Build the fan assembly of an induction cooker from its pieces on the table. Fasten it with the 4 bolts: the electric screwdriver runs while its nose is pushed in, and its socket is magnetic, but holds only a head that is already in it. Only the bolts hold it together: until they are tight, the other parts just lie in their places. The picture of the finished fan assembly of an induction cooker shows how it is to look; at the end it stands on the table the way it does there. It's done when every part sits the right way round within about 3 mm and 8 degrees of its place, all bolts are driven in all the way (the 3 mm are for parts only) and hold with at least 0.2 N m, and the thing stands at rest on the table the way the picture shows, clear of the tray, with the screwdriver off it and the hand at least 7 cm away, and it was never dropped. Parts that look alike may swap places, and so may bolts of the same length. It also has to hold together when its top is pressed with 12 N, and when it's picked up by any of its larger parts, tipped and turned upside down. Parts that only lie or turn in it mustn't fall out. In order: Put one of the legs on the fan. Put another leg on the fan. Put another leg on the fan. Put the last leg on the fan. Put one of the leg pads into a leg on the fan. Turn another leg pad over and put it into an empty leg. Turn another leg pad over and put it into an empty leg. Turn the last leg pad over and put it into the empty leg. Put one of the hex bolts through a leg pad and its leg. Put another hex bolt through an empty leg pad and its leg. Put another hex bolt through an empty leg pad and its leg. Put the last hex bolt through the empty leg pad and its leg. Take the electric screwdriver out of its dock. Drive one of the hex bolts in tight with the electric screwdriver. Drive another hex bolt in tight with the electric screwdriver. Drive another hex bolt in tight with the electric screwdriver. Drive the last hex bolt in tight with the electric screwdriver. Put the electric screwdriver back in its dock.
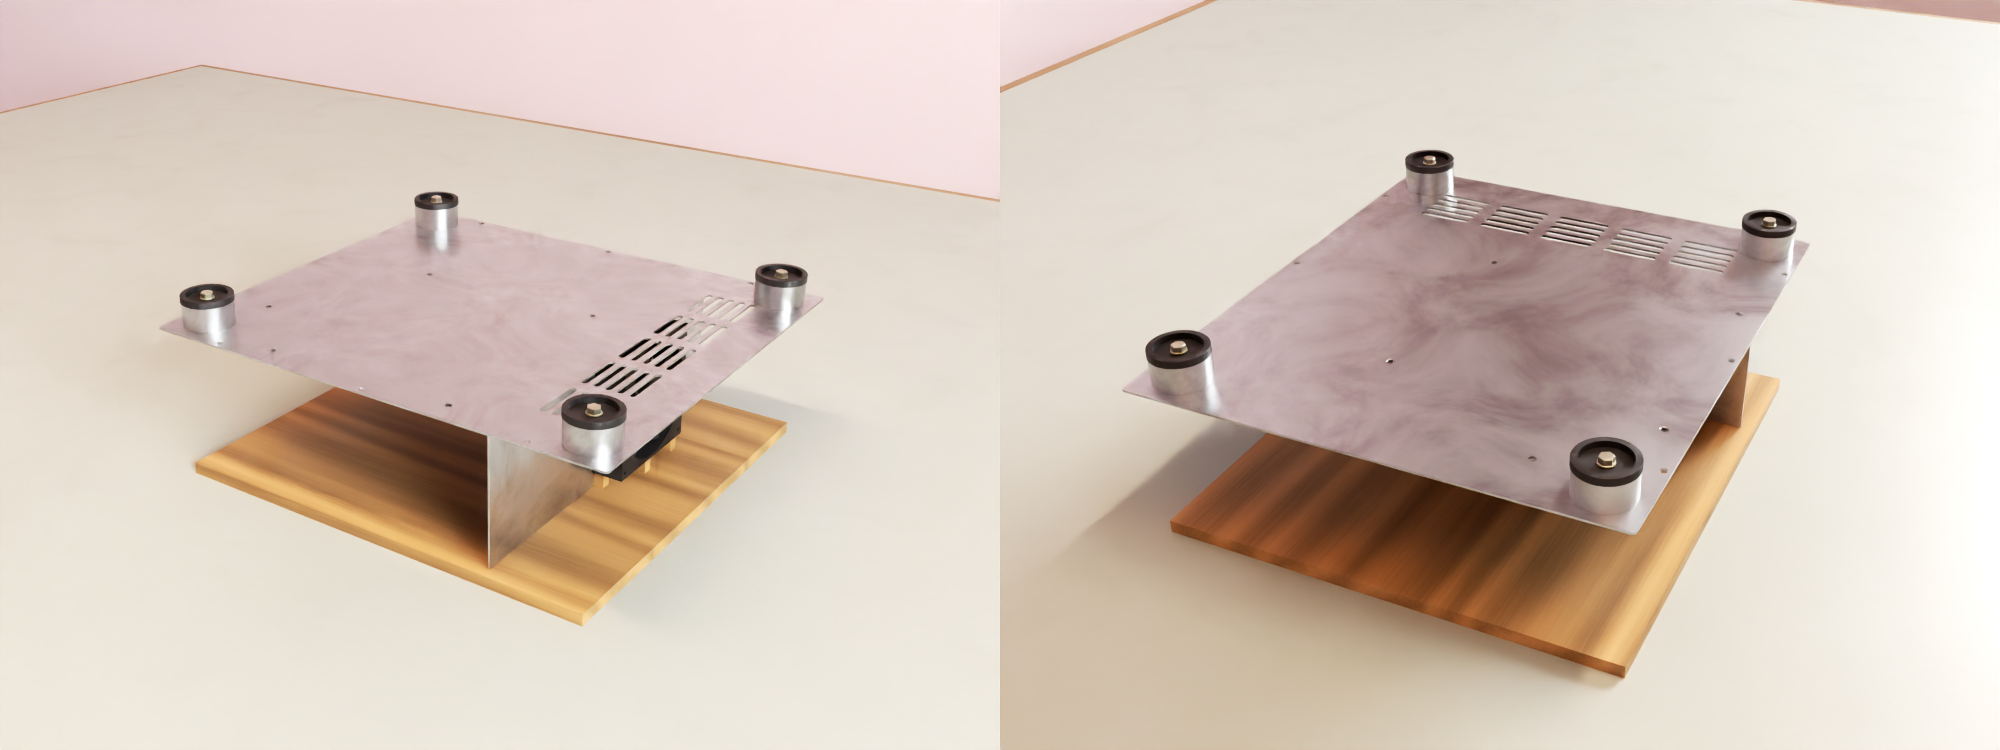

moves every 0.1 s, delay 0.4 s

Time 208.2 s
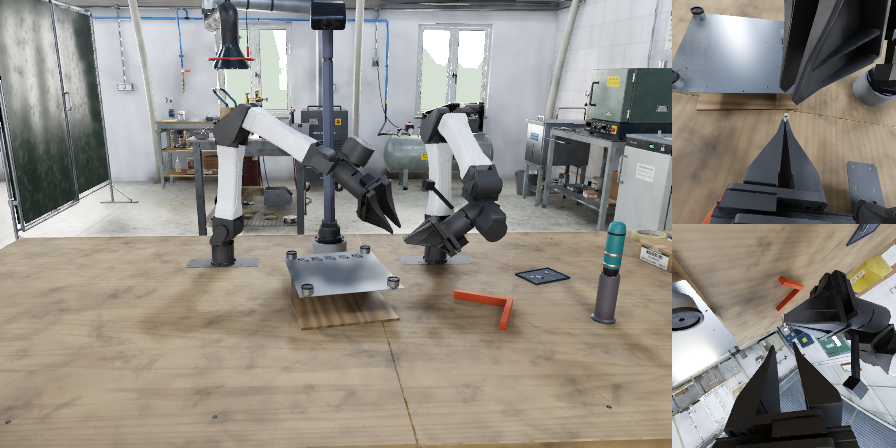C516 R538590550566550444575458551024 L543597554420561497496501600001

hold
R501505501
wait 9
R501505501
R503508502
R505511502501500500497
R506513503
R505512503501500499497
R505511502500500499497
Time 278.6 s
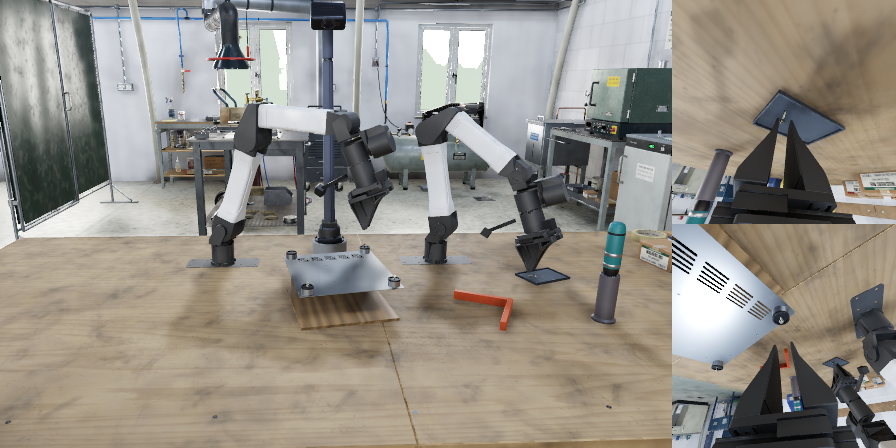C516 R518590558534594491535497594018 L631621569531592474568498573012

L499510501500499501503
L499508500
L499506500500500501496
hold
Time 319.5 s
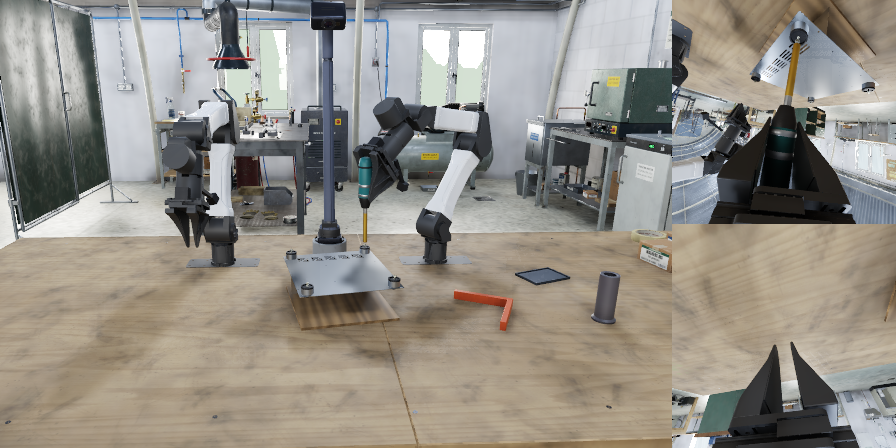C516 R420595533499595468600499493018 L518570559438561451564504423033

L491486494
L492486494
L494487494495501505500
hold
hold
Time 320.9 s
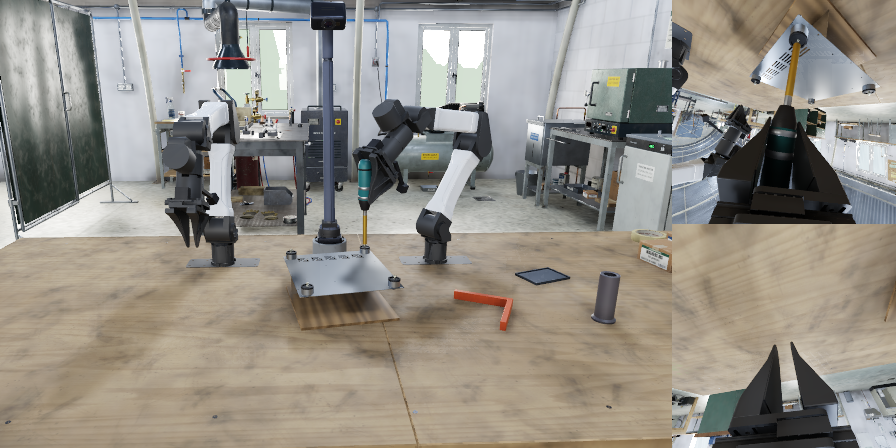C516 R420595533499595468600499493018 L518571559438561452563503423033

hold
hold
hold
hold
hold
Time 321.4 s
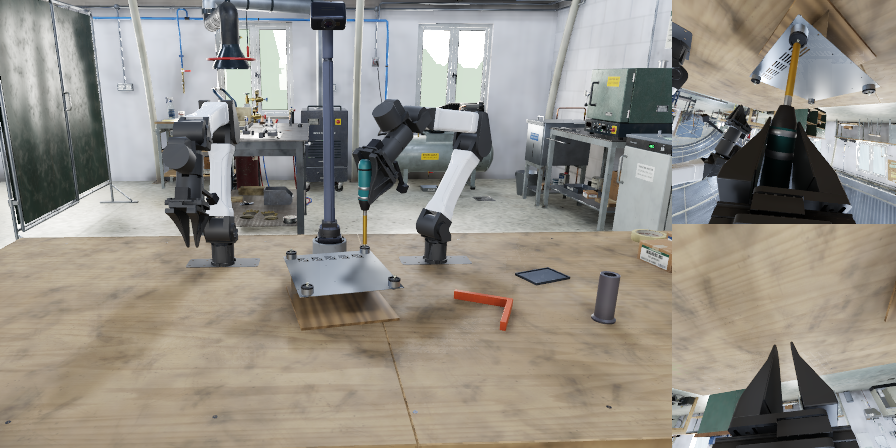C516 R420595533499595468600499493018 L518571559438561452563503423033

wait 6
L494485494
L493479494494500506500
L492475494494500507500
L493473494
L493474494
L493478494
L492483494
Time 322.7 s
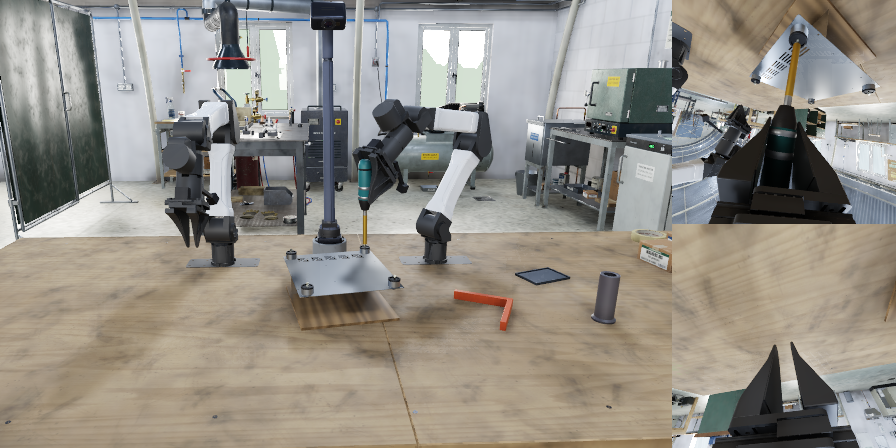C516 R420595533499595468600499493018 L518571559438561451563503423033

L492484494
L493485494494500507500
L493486494
L493487494
L493486495
L493485494
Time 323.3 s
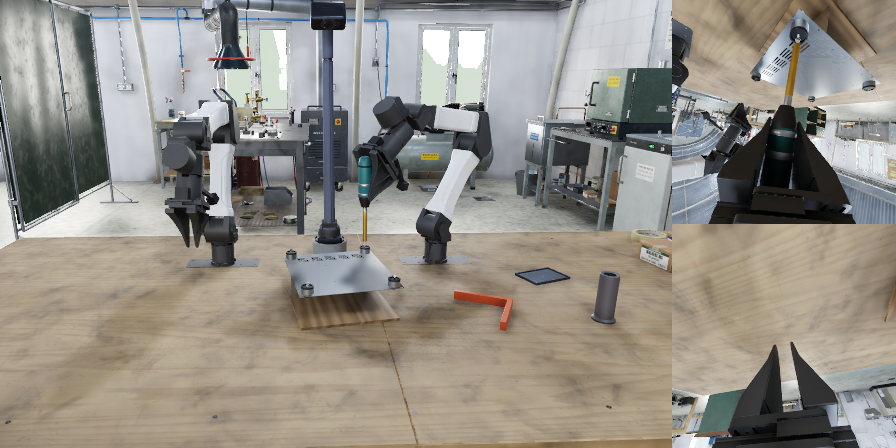C516 R420595533499595468600499493018 L518570559437561451563503423033

L493484494
L492484494
hold
L493485494
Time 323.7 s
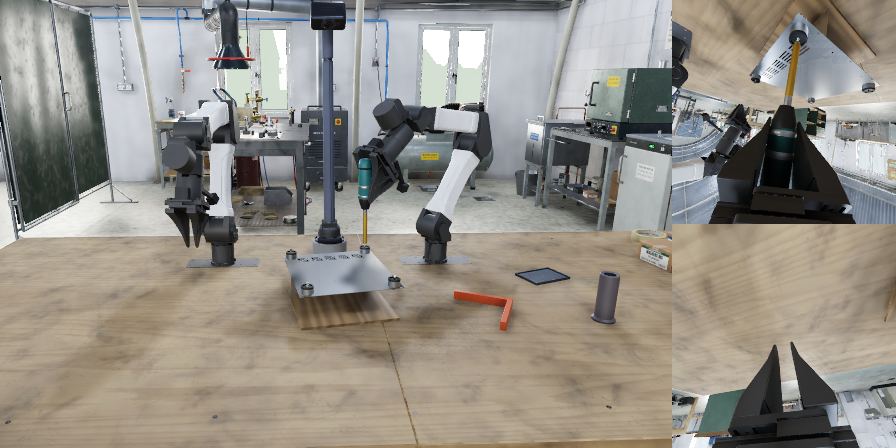C516 R420595533499595468600499493018 L518571559438561451563503423033

L495486495494501506500
L495487496494501505500
hold
hold
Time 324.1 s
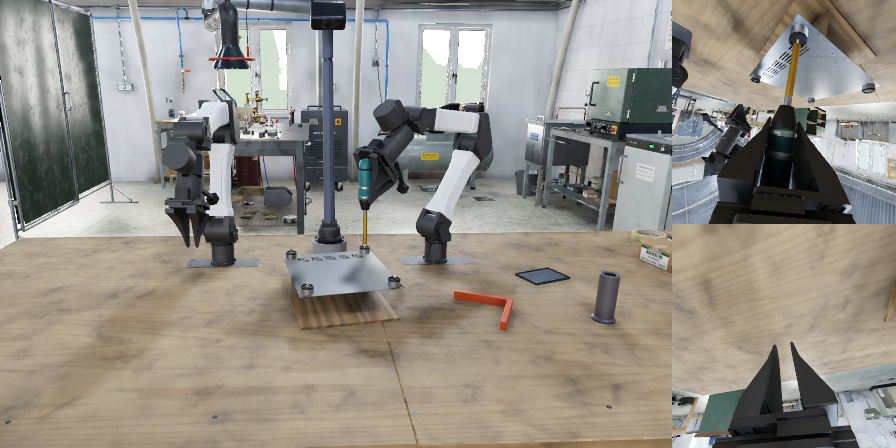C516 R420595533499595468600499493018 L518571559437561451563503423033

hold
hold
hold
hold
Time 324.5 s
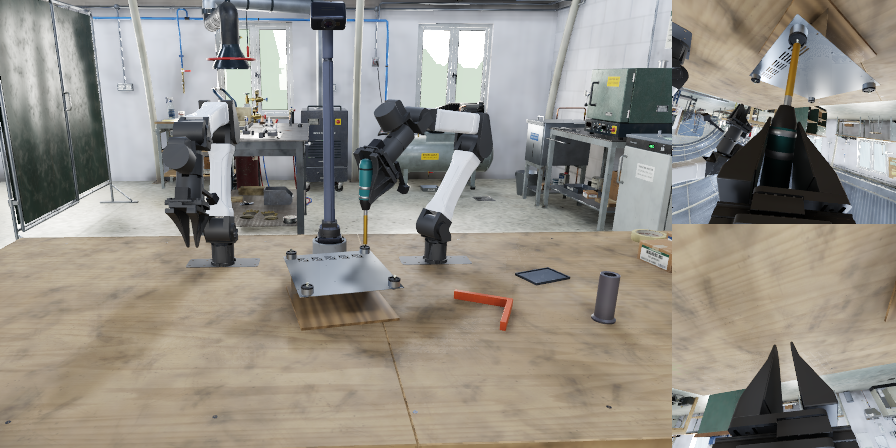C516 R420595533499595468600499493018 L518571559437560451563502422033

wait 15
L494483495
L494478494494500507500
L493474494
L493472494493500507500
L493474493
L492480494
L492484494
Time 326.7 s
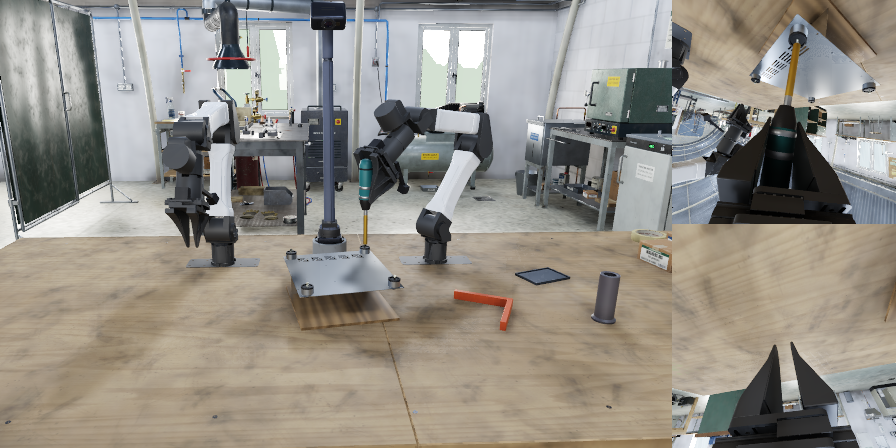C516 R420595533499595468600499493018 L518571559437560451563503422033

L492485494
L492486494
L493486494495500506500
hold
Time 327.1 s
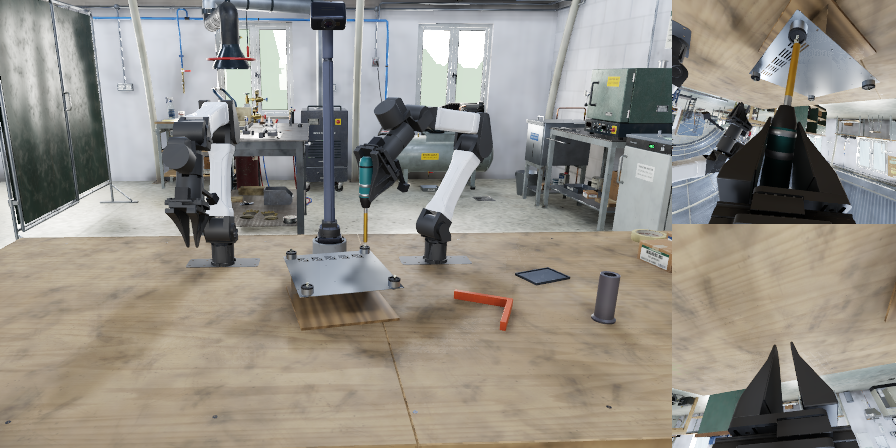C516 R420595533499595468600499493018 L518570559437559450563502422033

L492485494
L492486494
hold
L492486494
hold
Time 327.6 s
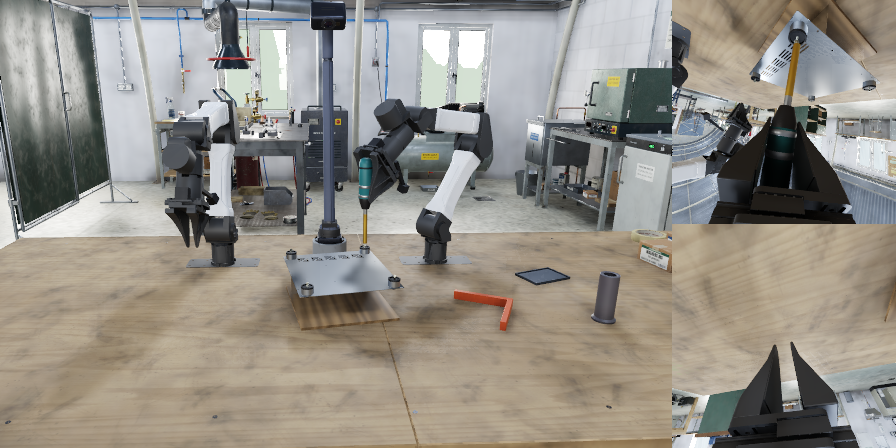C516 R420595533499595468600499493018 L518571559437560450563502422033

L493486494495500506500
L495487495496500505500
L495488496
hold
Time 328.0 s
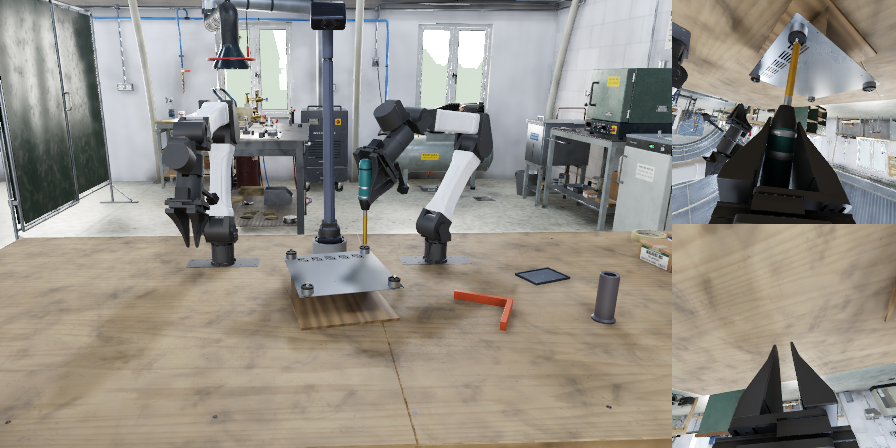C516 R420595533499595468600499493018 L518571559437559450563502422033

L495488496497500505500
hold
hold
hold
hold
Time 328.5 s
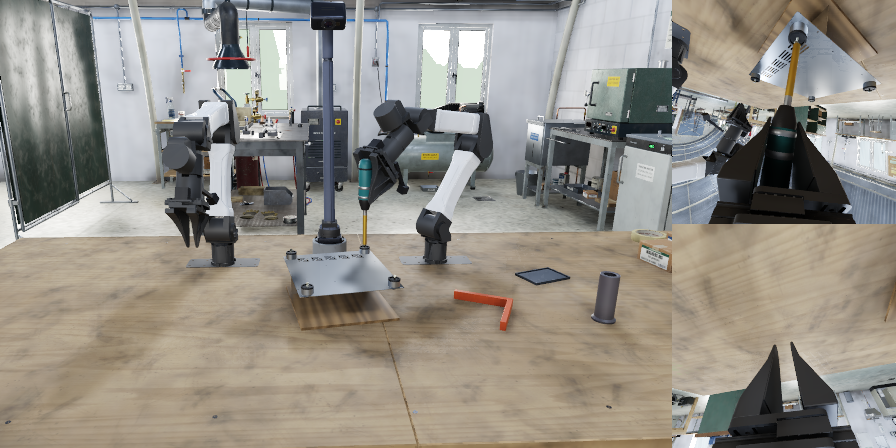C516 R420595533499595468600499493018 L518571559437560450563502423033

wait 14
L494486496496500505500
L494481495495500506500
L494475494494499507500
L493473495494499508500
L493473494495499509500
L493478495
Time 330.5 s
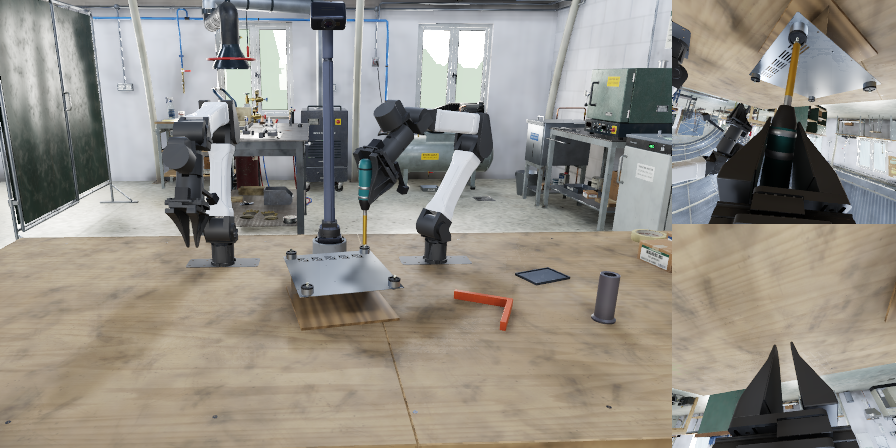C516 R420595533499595468600499493018 L518571559437559450563502422033

L493483495496500507500
L493484495
L493485494
L493486494
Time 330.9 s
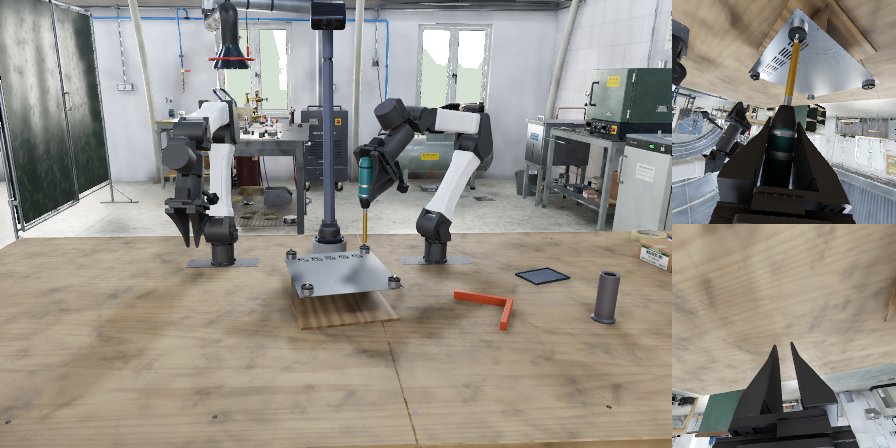C516 R420595533499595468600499493018 L518570559437559450564503423033

L493487494495500506500
L493487494
L493486493
L492485493
hold
L492485494495499506500
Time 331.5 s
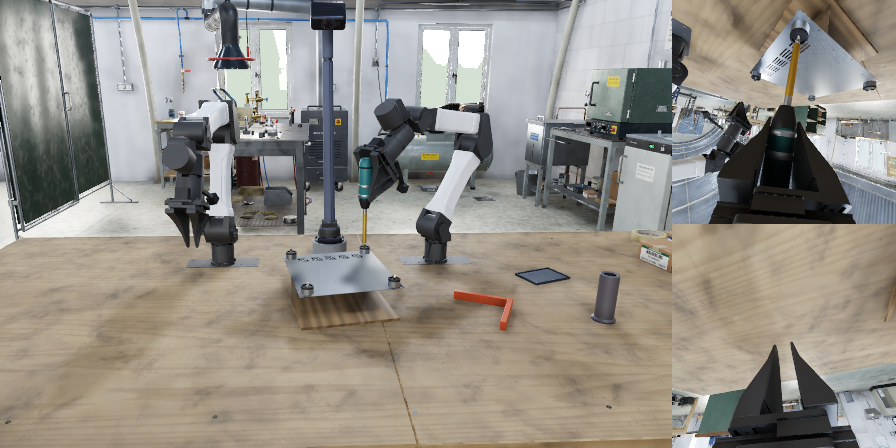C516 R420595533499595468600499493018 L518571559437559450564503423033

L493486494
L494486494495500505500
L495487495495501504500
hold
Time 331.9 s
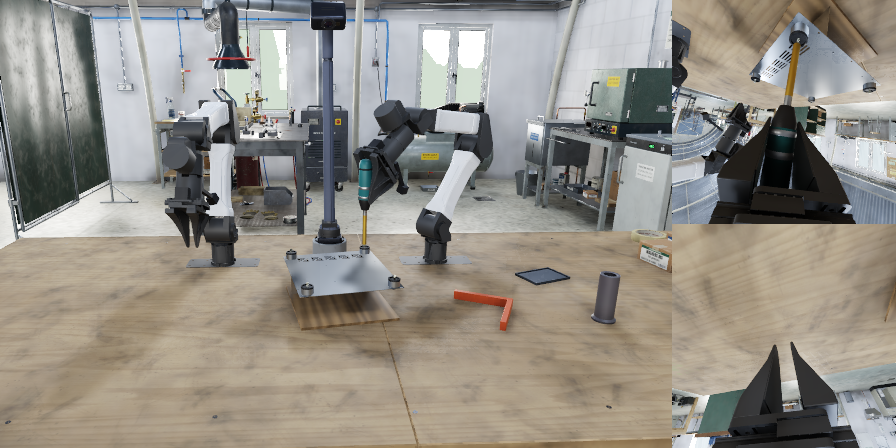C516 R419595533499595468600499493018 L518571559437560450564503423033

hold
hold
hold
hold
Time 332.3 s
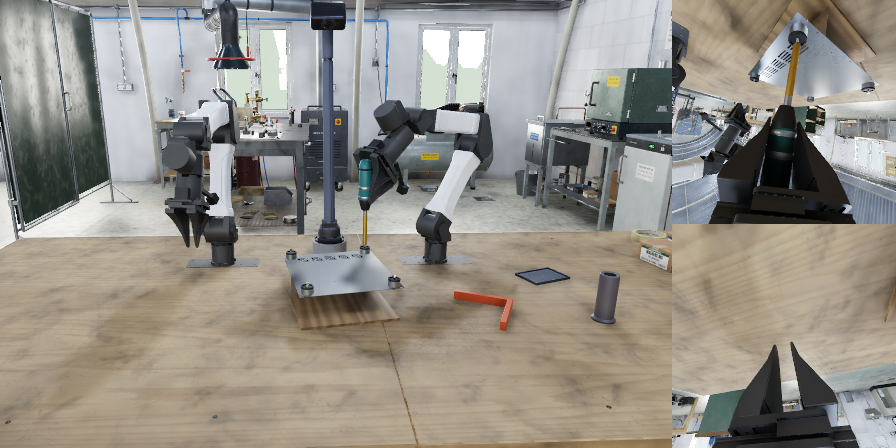C516 R419595533499595468600499493018 L518571559437560450564502423033

hold
hold
hold
hold
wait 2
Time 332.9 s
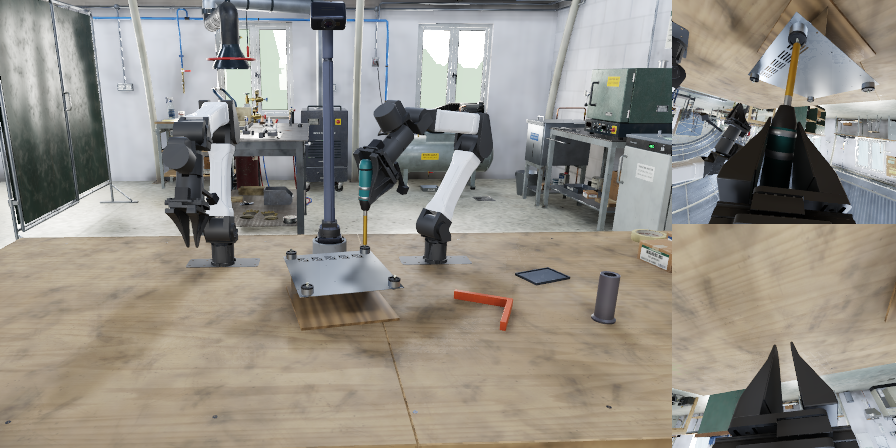C516 R419595533499595468600499493018 L518571559437560450564502423033

hold
hold
hold
hold
hold
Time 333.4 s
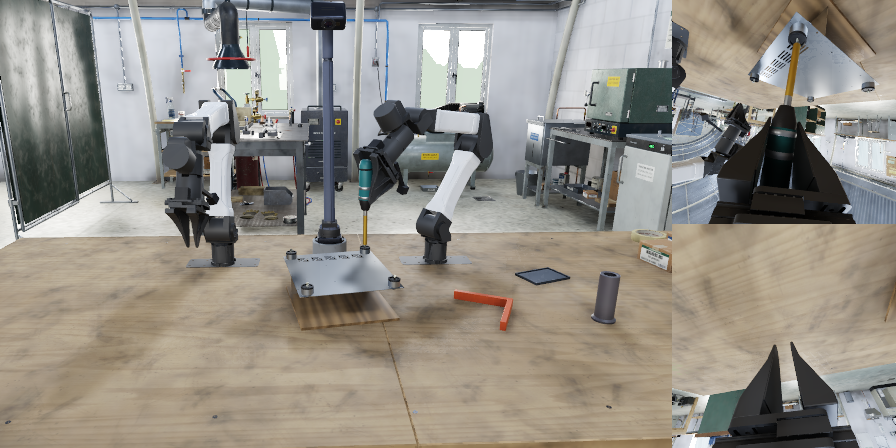C516 R419595533499595468600499493018 L518571559437560450564502423033

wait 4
L495489496497501504500
L497492498498500503500
L499498500500500501500
L502506503502500498500
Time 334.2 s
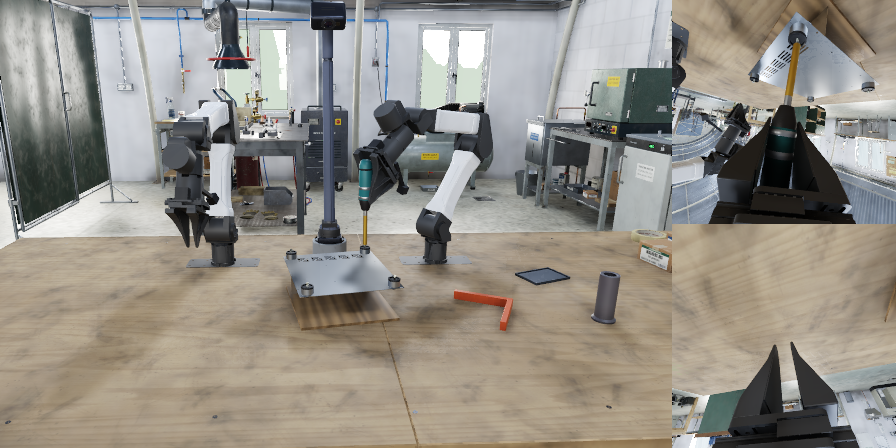C516 R419595533499595468600499493018 L518571559437560450564502423033

L507519508506501493500
L515535513510500488500
L521547518514500484500
L526552521516500482500
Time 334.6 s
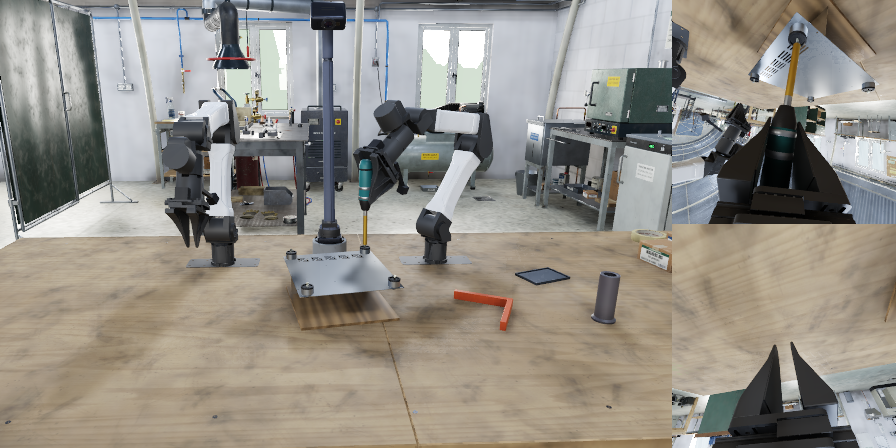C516 R419595533499595468600499493018 L518572559437560450563502423033

L530556525518500479500
L532557526519500477500
L533555527
hold
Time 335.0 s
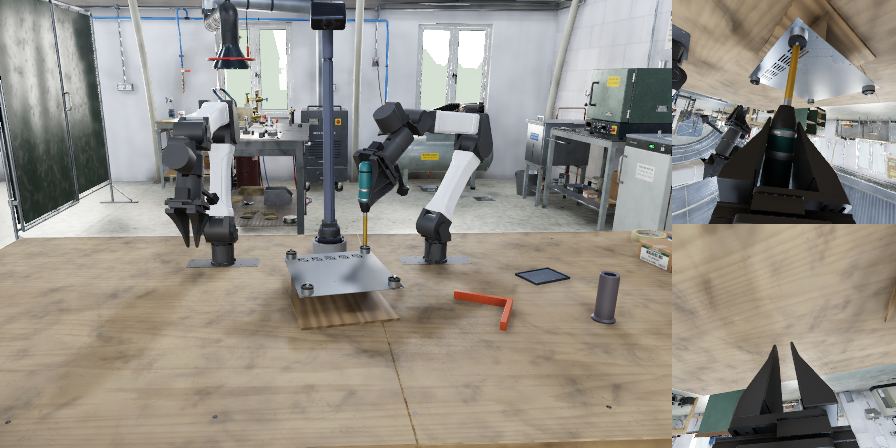C516 R419595533499595468600499493018 L518574559438561451563502423033

hold
hold
hold
hold
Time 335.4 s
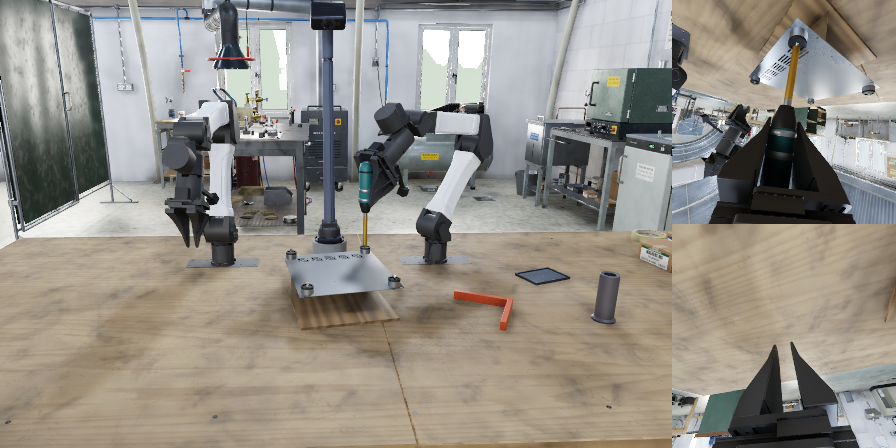C516 R419595533499595468600499493018 L519575559438562451563502422033

hold
hold
hold
L532554526
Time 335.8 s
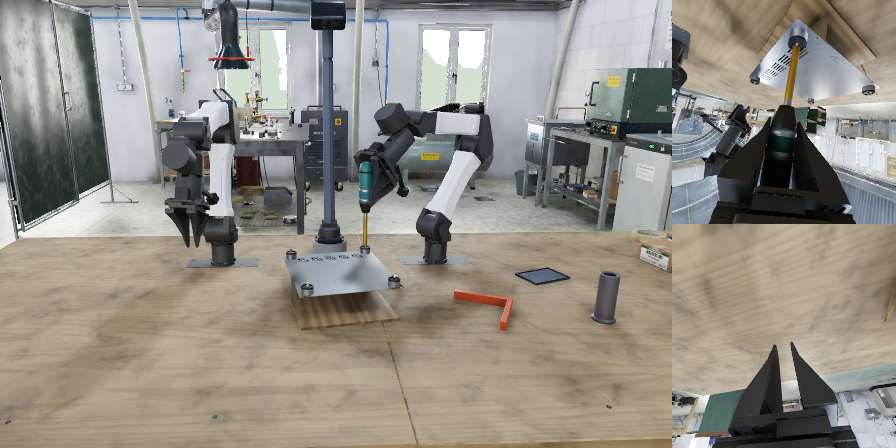C516 R419595533499595468600499493018 L519575559438562451563502423033

hold
L532554526
hold
hold
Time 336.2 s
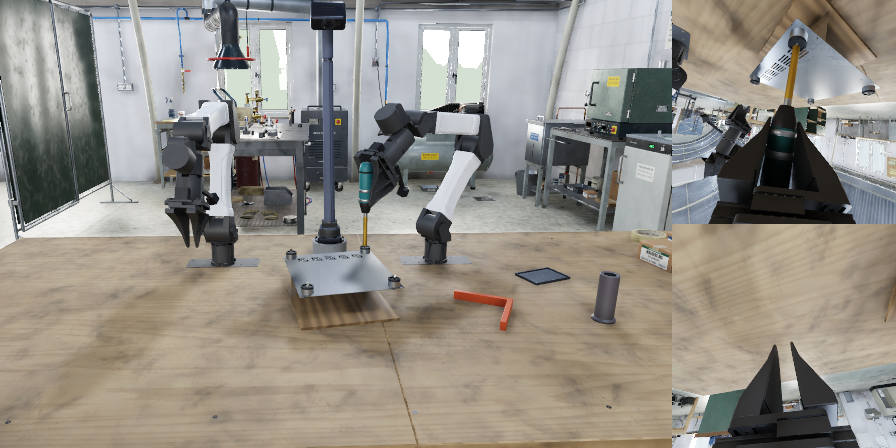C516 R419595533499595468600499493018 L519575559438562451563502423033

hold
L533554527
hold
L533554526
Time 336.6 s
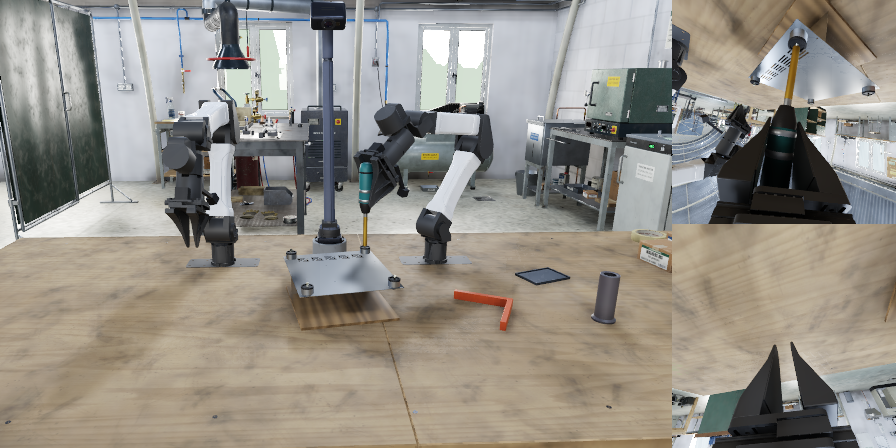C516 R419595533499595468600499493018 L519575559438562451563502423033

hold
L532555527
hold
hold
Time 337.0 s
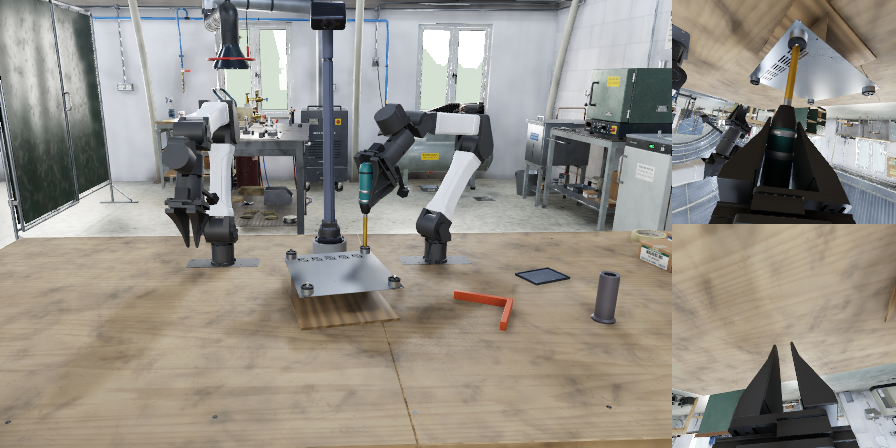C516 R419595533499595468600499493018 L519575559438562451563502423033

hold
hold
hold
L533554526
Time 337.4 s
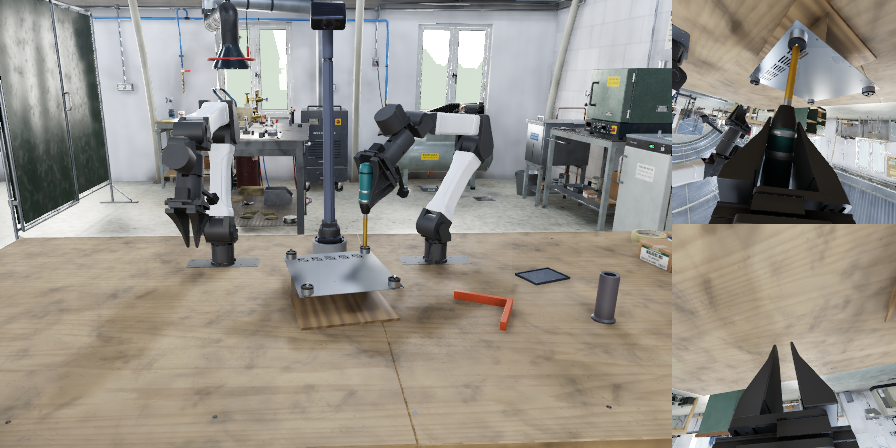C516 R419595533499595468600499493018 L519575559438561451563502422033

hold
hold
hold
hold
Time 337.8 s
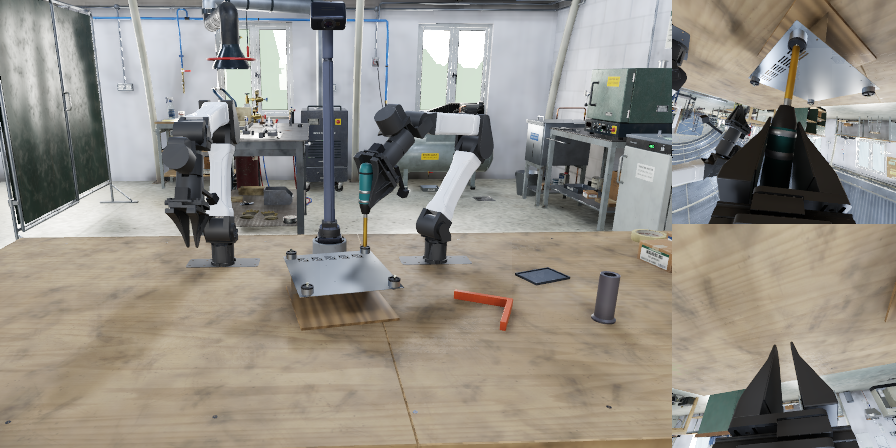C516 R419595533499595468600499493018 L519575559438562451563502423033

hold
hold
hold
hold
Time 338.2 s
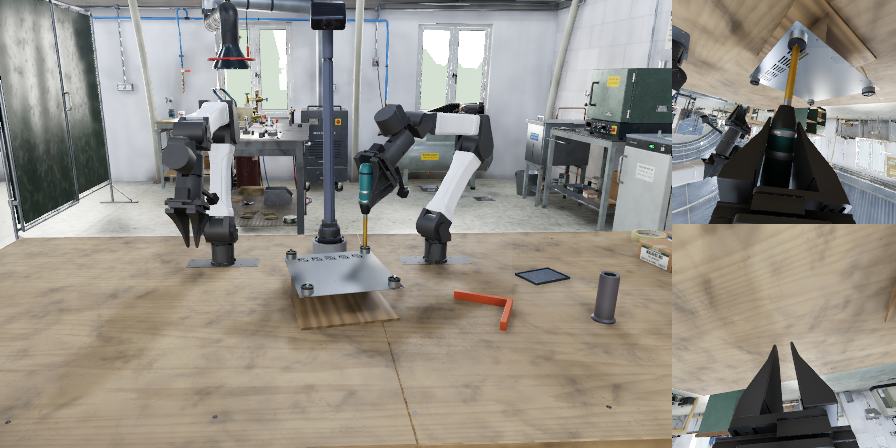C516 R419595533499595468600499493018 L519575559438562451563502423033

hold
hold
L533554527
hold
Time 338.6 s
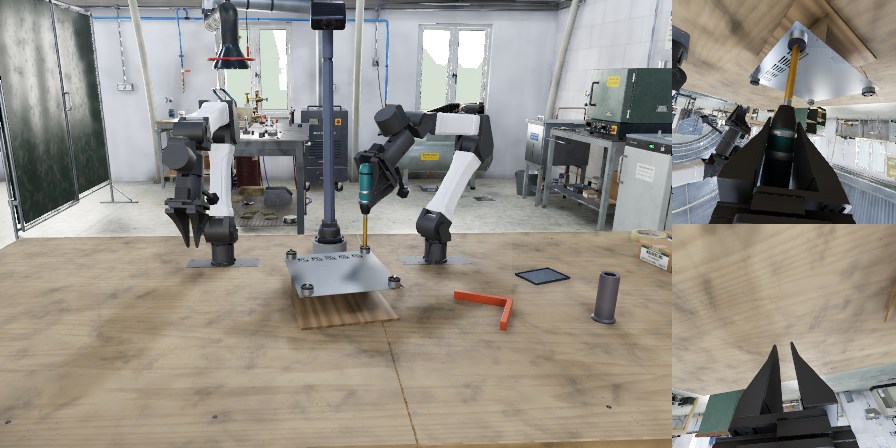C516 R419595533499595468600499493018 L519576559438562451563502423033

L533553526
hold
hold
hold
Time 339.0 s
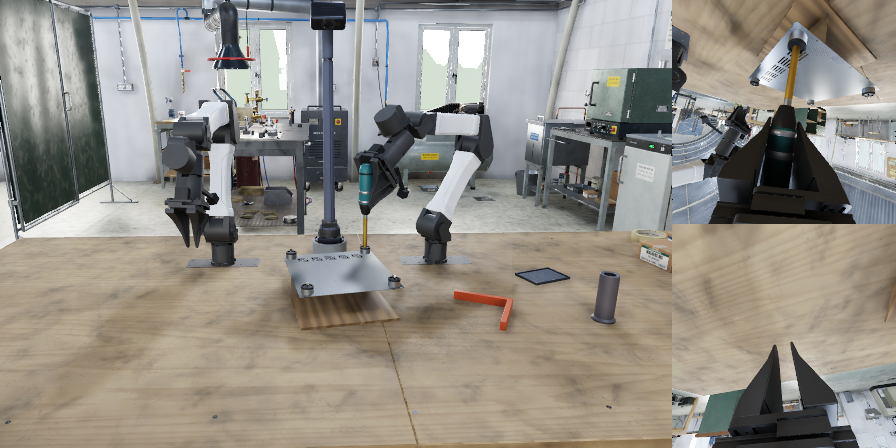C516 R419595533499595468600499493018 L519576559438562451563502423033

hold
L533554527
hold
hold
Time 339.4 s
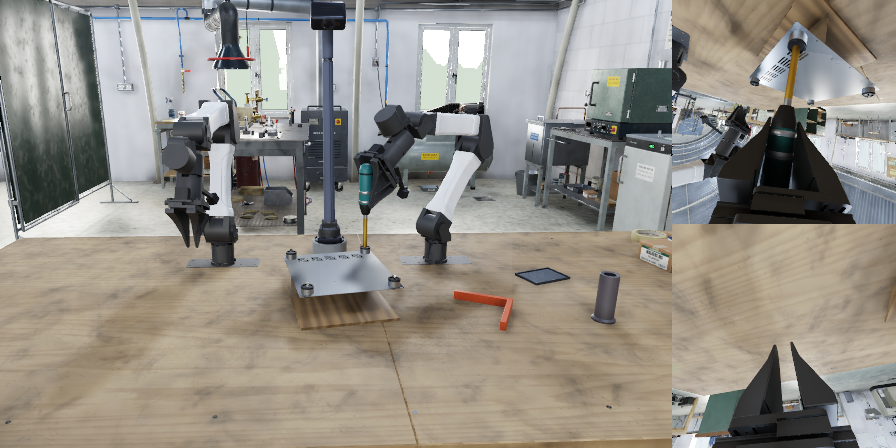C516 R419595533499595468600499493018 L519576559438562451563502423033

hold
hold
hold
hold
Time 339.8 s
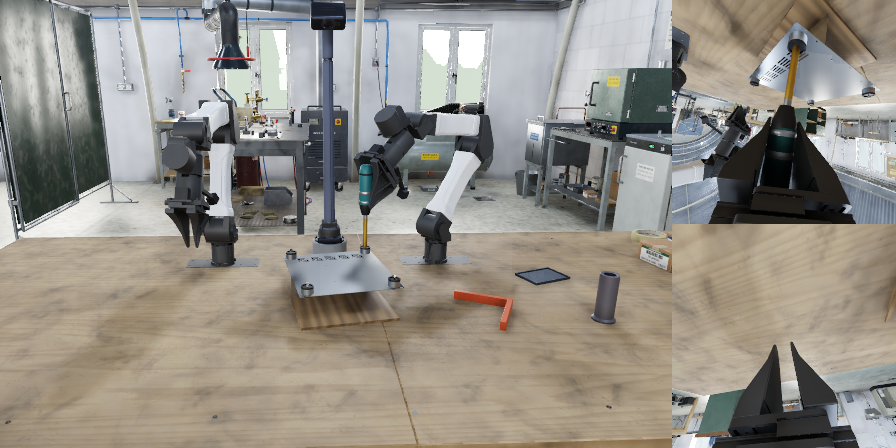C516 R419595533499595468600499493018 L519576559438562451563502423033

hold
hold
hold
L533554527
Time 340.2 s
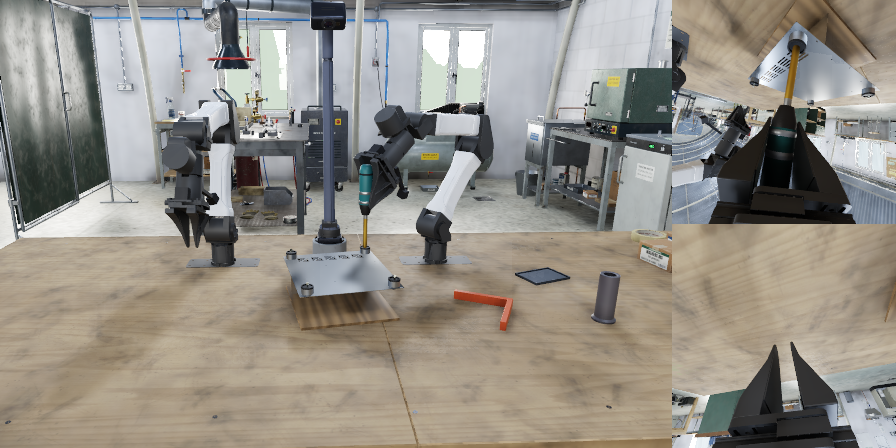C516 R419595533499595468600499493018 L519576559438562451564503423033

hold
hold
hold
hold
hold
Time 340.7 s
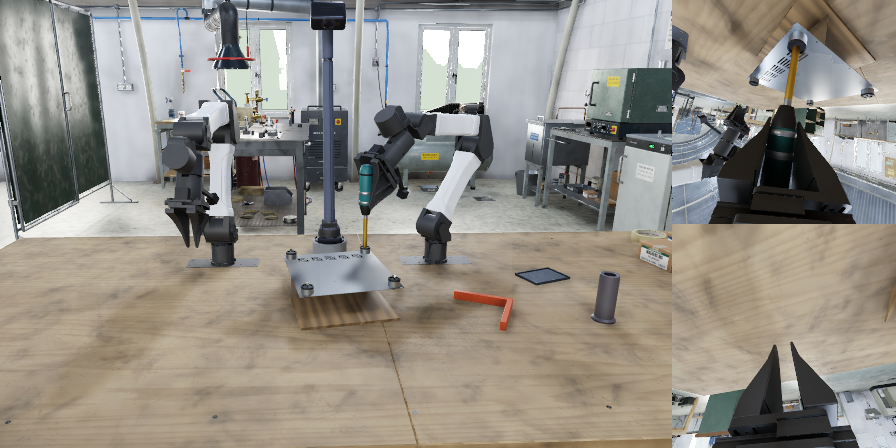C516 R419595533499595468600499492018 L519576559438561451564503423033

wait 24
L531552526518501478500
L526544522515501481500
L520536517512501485500
L516527513509501488500
L511517509507501491500
L505509504505501493500
L499503501504501494500
L498503498504501494500
L497504497505501494500
L495504497504501494500
L494503496505501493500
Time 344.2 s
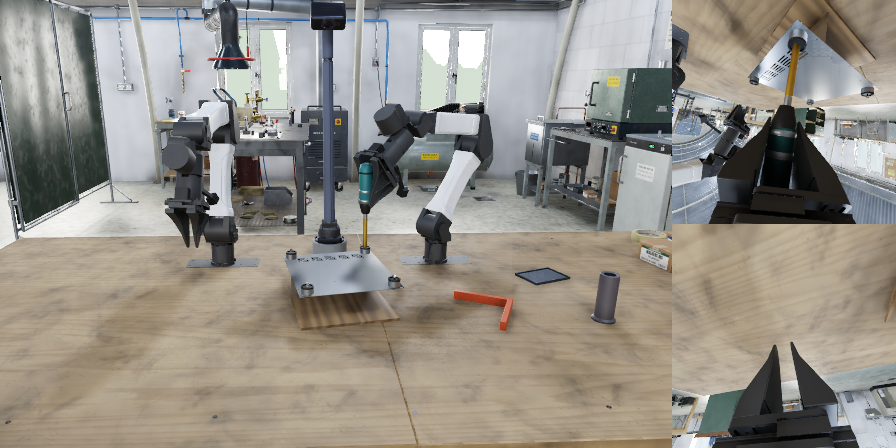C516 R419595533499595468600499492018 L518574559438562451564503423033

L494502495505500493500
L493502494505501494500
L493501493504500494500
L491501493504500494500
